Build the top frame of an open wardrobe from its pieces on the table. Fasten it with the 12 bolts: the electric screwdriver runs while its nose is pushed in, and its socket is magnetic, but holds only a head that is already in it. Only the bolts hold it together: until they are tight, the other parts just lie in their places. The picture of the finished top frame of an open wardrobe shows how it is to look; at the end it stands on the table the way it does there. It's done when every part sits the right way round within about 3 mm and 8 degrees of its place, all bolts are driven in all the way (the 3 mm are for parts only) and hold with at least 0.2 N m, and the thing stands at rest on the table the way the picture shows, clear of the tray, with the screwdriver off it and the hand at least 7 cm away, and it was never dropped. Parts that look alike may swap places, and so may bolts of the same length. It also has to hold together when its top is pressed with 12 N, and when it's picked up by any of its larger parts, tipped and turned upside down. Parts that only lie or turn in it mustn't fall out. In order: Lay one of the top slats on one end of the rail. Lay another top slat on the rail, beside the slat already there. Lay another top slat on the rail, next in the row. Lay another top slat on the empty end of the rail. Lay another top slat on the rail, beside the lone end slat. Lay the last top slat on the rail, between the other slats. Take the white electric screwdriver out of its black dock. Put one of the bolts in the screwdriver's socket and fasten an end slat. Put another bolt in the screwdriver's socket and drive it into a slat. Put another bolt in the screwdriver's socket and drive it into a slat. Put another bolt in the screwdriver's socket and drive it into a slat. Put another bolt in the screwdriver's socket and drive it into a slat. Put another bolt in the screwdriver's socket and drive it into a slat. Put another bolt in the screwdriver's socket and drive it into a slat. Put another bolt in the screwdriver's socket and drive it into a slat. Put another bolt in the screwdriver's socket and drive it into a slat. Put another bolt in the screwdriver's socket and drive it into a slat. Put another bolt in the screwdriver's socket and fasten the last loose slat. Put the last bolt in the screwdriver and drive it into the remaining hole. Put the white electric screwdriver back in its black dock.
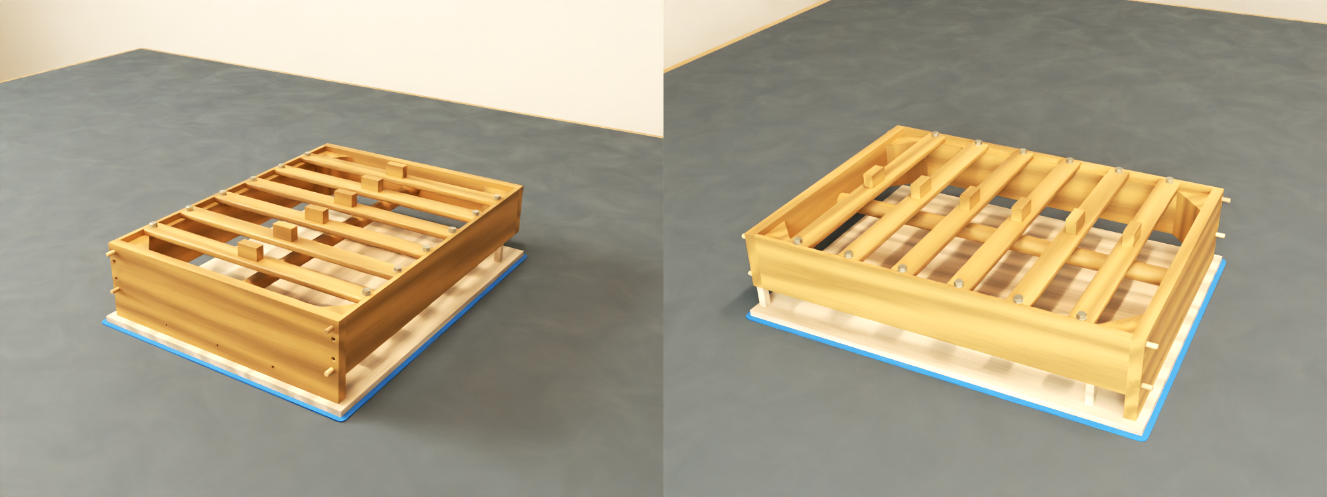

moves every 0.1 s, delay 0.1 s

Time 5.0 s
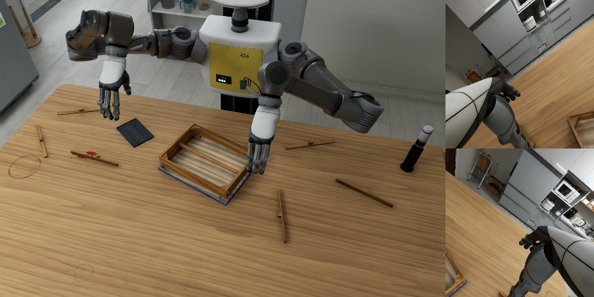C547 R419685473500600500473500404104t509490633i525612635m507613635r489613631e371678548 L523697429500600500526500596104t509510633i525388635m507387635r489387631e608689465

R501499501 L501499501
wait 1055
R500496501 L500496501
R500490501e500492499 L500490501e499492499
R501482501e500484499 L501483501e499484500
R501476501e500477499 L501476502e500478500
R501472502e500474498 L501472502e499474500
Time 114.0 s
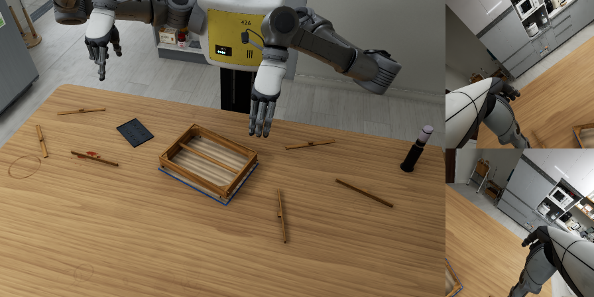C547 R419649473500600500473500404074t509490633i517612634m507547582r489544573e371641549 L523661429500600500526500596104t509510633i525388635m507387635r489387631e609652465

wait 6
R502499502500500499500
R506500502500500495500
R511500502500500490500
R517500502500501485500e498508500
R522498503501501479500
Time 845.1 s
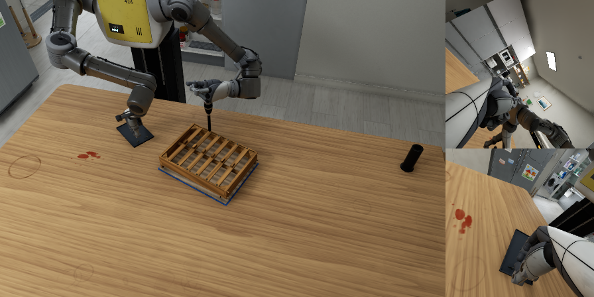C547 R412752507503599487447512584000t518541622i519560624m507547580r489543571e357675536 L470692511406483530529513595000t525418620i525415601m505465563r487467558e528734603

L498500501
hold
L498501502
L499502502
L499502502
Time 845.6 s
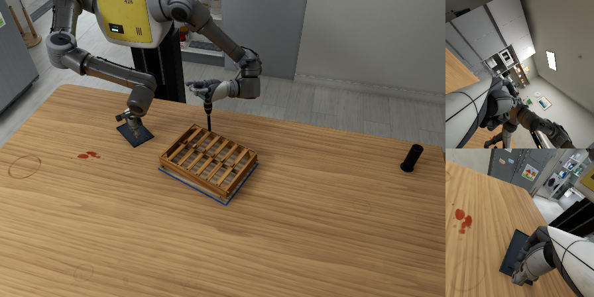C547 R412752507503599487447512584000t518541622i519560624m507547580r489543571e357675536 L470692511406484530529513595000t525418620i525415601m505465563r487467558e528734603

L499502501
L499502501
L499502501
hold
hold
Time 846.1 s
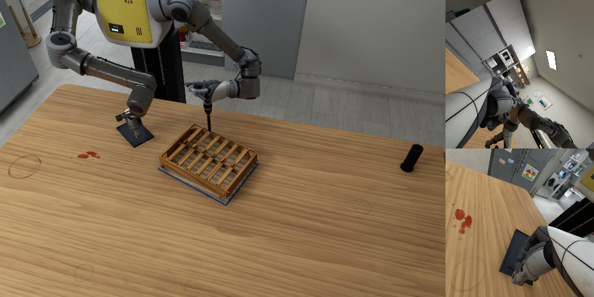C547 R412752507503599487447512584000t518541622i519560624m507547580r489543571e357675536 L469693511406485531529513595000t525417620i525415601m506465563r487467558e528735603

hold
L499502501
hold
L500501501
hold
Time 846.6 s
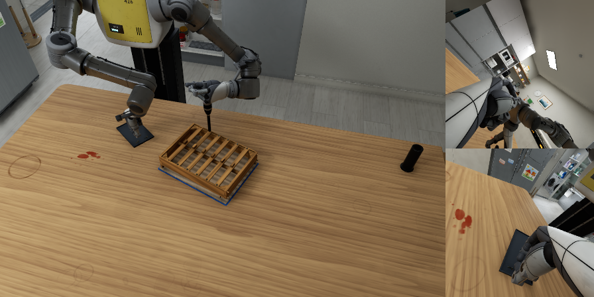C547 R412752507503599487447512584000t518541622i519560624m507547580r489543571e357675536 L469693511406485531529513595000t525417620i525415601m506465563r487467558e528735603

L500501501
hold
L500501501
hold
L501502502
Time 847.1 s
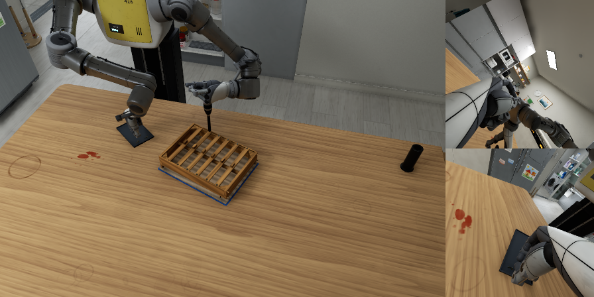C547 R412752507503599487447512584000t518541622i519560624m507547580r489543571e357675536 L469694511406485531529513595000t525417620i525415601m506465563r487467558e528735603

hold
hold
hold
hold
hold
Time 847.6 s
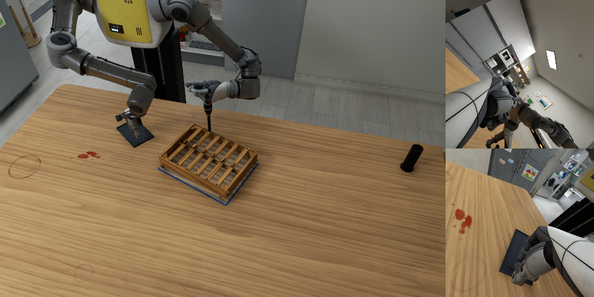C547 R412752507503599487447512584000t518541622i519560624m507547580r489543571e357675536 L469694511406485531529513595000t525417620i525415601m506465563r487467558e528735603

L501501501
hold
hold
L500502501
hold
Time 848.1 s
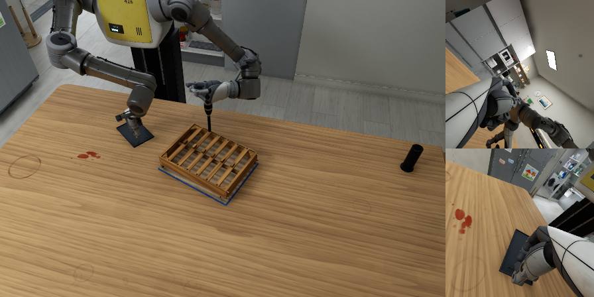C547 R412752507503599487447512584000t518541622i519560624m507547580r489543571e357675536 L470694511406485531529513595000t525417620i525415601m506465563r487467558e528735603

hold
hold
hold
L500502501
hold
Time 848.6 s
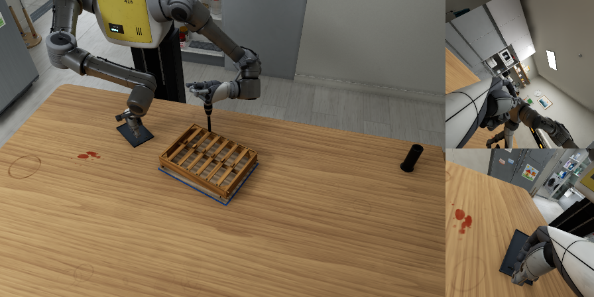C547 R412752507503599487447512584000t518541622i519560624m507547580r489543571e357675536 L470694511406485531529513595000t525417620i525415601m506465563r487467558e527735603

hold
hold
hold
hold
hold
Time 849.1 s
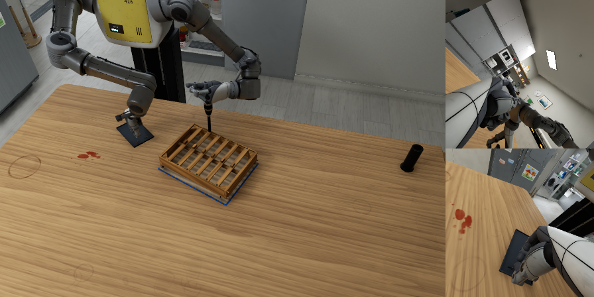C547 R412752507503599487447512584000t518541622i519560624m507547580r489543571e357675536 L470694512406485531529513595000t525418620i525415601m506465563r487467558e527735603

hold
hold
hold
hold
Lr500498495
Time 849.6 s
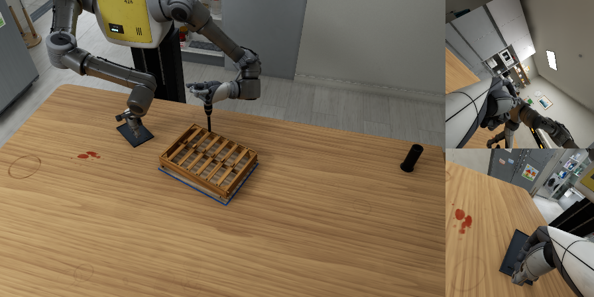C547 R412752507503599487447512584000t518541622i519560624m507547580r489543571e357675536 L470694511406485530528513595000t525417620i525415601m505464564r487467559e527735603

hold
hold
hold
hold
hold
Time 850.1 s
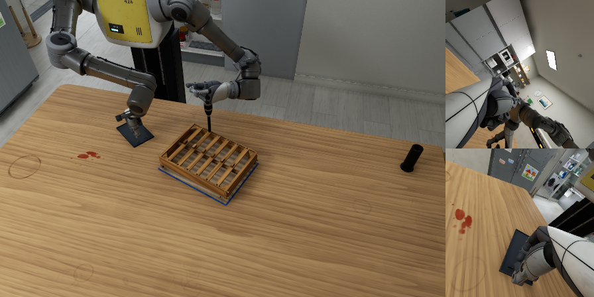C547 R412752507503599487447512584000t518541622i519560624m507547580r489543571e357675536 L470694511406485531529513595000t525417620i525415601m506465563r488467558e527735603

hold
hold
hold
hold
hold
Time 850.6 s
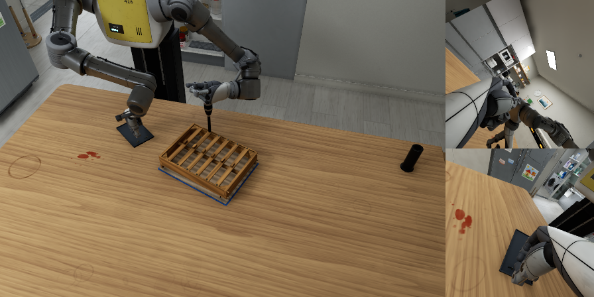C547 R412752507503599487447512584000t518541622i519560624m507547580r489543571e357675536 L470694511406485531529513595000t525417620i525415601m506465563r488467558e527735603

hold
hold
hold
hold
hold
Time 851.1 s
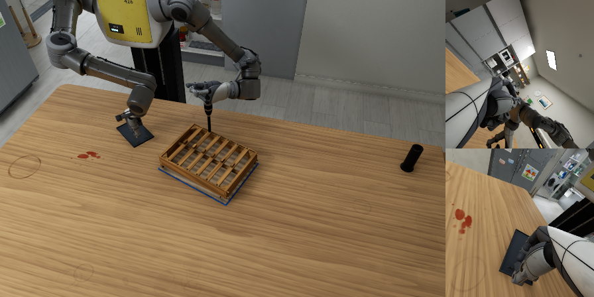C547 R412752507503599487447512584000t518541622i519560624m507547580r489543571e357675536 L470694511406485531529513595000t525417620i525415601m506465563r488467558e527735603

hold
hold
hold
hold
hold
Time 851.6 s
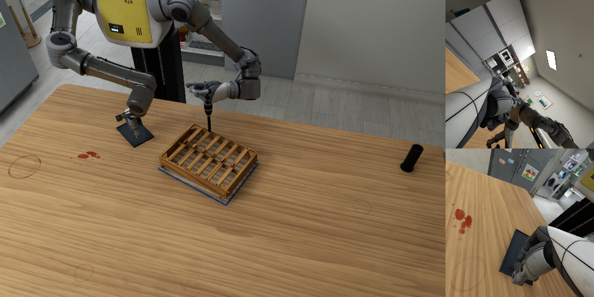C547 R412752507503599487447512584000t518541622i519560624m507547580r489543571e357675536 L470694511406485531529513595000t525417620i525415601m506465563r488467558e527735603

hold
hold
L500499501
L501497501
L501496500
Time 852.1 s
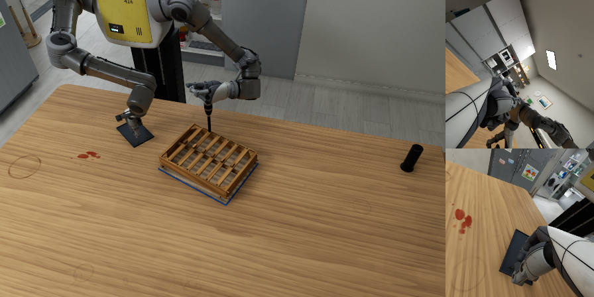C547 R412752507503599487447512584000t518541622i519560624m507547580r489543571e357675536 L470694511406485531529513595000t525417620i525415601m506465563r488467558e527735603

L501496500
L501496501
L500496502
L499495502
L499494502
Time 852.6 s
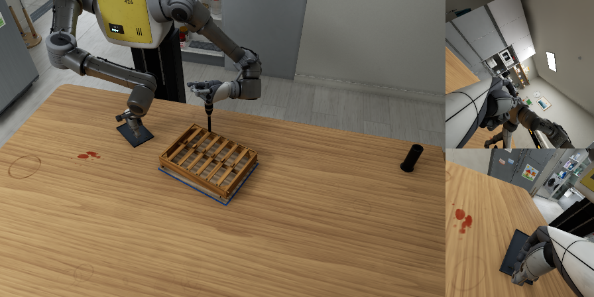C547 R412752507503599487447512584000t518541622i519560624m507547580r489543571e357675536 L471693511406483530529513595000t525417620i525415601m505465563r487468558e527735603

L499494502
L499495501
hold
hold
hold
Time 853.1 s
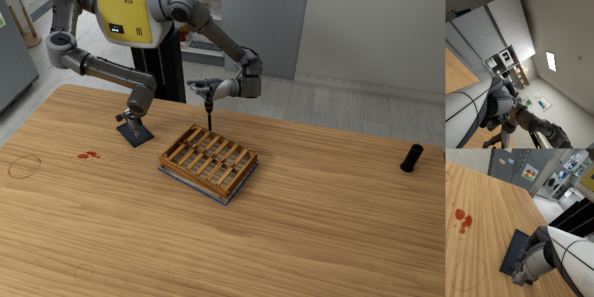C547 R412752507503599487447512584000t518541622i519560624m507547580r489543571e357675536 L471691511406483530529513595000t525417620i525415601m505465563r488468558e528734603

hold
hold
hold
hold
hold
L499498502
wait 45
R499502502500501500500
R497508502500504500500
R496515501499506500500
R496518501499506500500
R497517501500505499500
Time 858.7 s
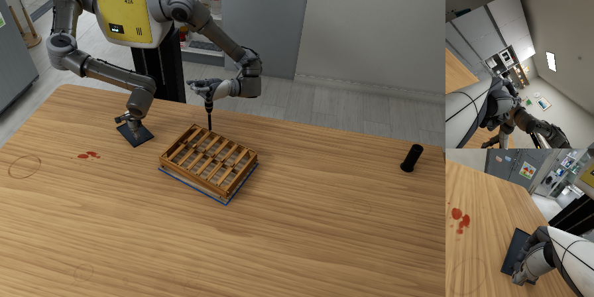C547 R411756507502599487451512586000t518541622i519560624m507547580r489543571e356677536 L471691511406483530529513595000t525417620i525415601m505465563r488468558e528734603

R498512501
R499509501500502500500
R499507502
R499506502
hold
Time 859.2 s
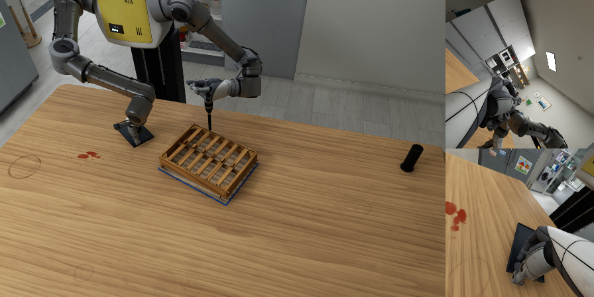C547 R411762507501599487456512589000t518541622i519560624m507547580r489543571e357682537 L471691511406483530529513595000t525417620i525415601m505465563r488468558e528734603

hold
hold
hold
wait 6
R499500501
R499501501t500502500i500498500
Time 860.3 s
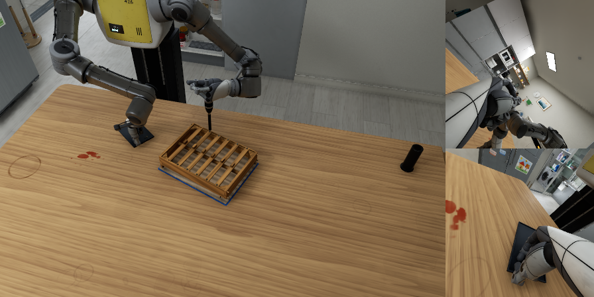C547 R411763507502599487456512589000t518541622i519560624m507547580r489543571e357682537 L471691511406483530529513595000t525417620i525415601m505465563r488468558e528734603

R500502501t501505500i500495500
R500502501
Rt500503499i500499500
Rt501505498i501497499m500500497r500501498
Ri501497498r500500497
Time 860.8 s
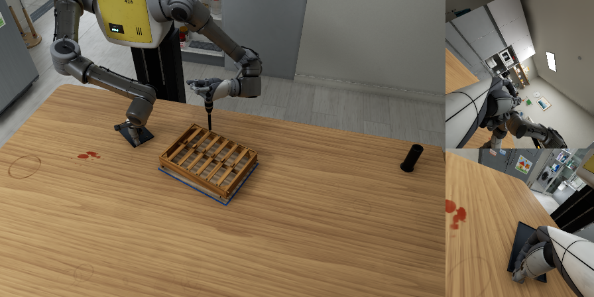C547 R411764507501599487456512589000t519544622i520556623m507547580r489543571e357683538 L471691511406483530529513595000t525417620i525415601m505465563r488468558e528734603

Rt501506498i501496498m500500496r500500497
Ri500495498m500500497r500500497e499512503
Rm500500497r500500497
Rm500500497r500500497
Rm500500497r500501497
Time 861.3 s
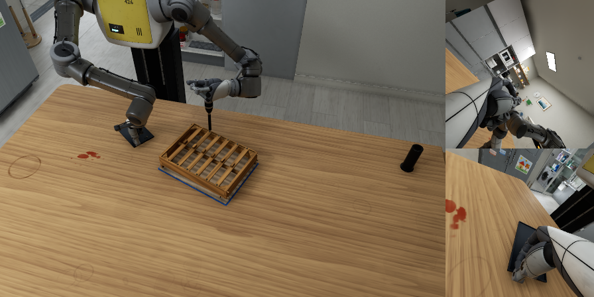C547 R411764507502599487456512589000t519545622i520556623m507547574r489543566e356685538 L471691511406483530529513595000t525417620i525415601m505465563r488468558e528734603

Rm500500497r500501497
Rm500500497r500501497
Rm500500497
Rm500501497r500501498
hold
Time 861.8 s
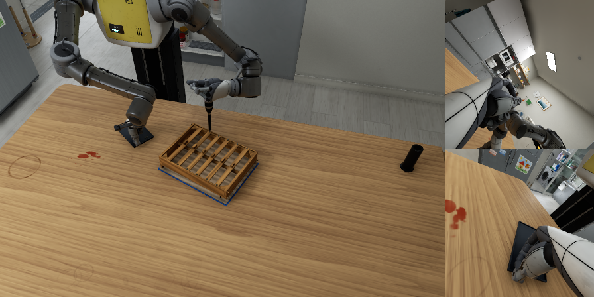C547 R411764507501599487456512589000t519545622i520556623m507547569r489545561e356685538 L471691511406483530529513595000t525417620i525415601m505465563r488468558e528734603

Rm500501499r500502499
hold
Rt500506498
Rt500506498
Rt500506498
Rt500506498
Rt500506498
Rt500506498
Rt500506498
Rt500506498
Rt500506498
Rt500506498
Rt500506498
Rt500506498
Rt500506498
Rt500506498
Rt500506498
Rt500506498
Rt500506498
Rt500506498
Rt500506498
Rt500506498
Rt500506498
Rt500506498
Rt500506498
Rt500506498
Rt500506498
Rt500506498
Rt500506498
Rt500506498i501495497
Rt500506498
Rt500506498
R499501502t500505498
Rt500505498
Rt500505498
Rt500506498
Rt500506498
Rt500506498
Rt500506498
Rt500506498
Rt500506498
Rt500506498
Rt500506498
Rt500506498
Rt500506498
Rt500506498
Rt500506498
Rt500506498
Rt500506498
Rt500506498
Rt500506498
Rt500506498
Rt500506498
Rt500506498
Rt500506498
Rt500506498
R499496501t500506498
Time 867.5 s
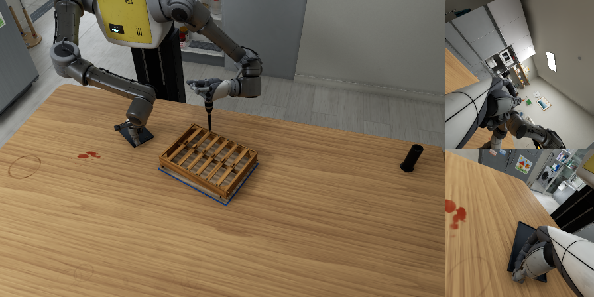C547 R411764507501599487456512589000t519544622i520556623m507548568r489547560e356685538 L471691511406483530529513595000t525417620i525415601m505465563r488468558e528734603

R499488502t500506498e501484497
R499482501500505500500t500505498
R499482501500514500500t500505498e496485497
R499486501500522500500t500505498
R498489501500526500500t500505498
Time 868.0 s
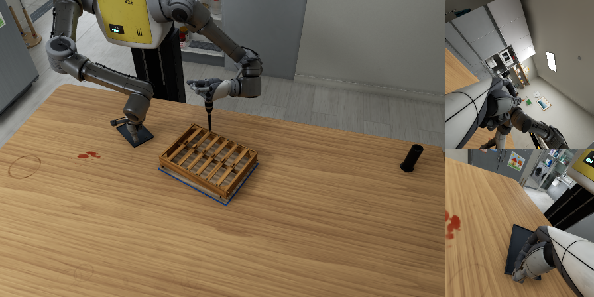C547 R411758507500599487467513594000t519545622i520556623m507548568r489547560e355680537 L471691511406483530529513595000t525417620i525415601m505465563r488468558e528735603

R499491501500528499500t500505498i501494497
R498491501500528499500t500505498e484497499
R498491501500528499500t500505498
R499490501500528500500t500505498
R498491501500528500500t500505498
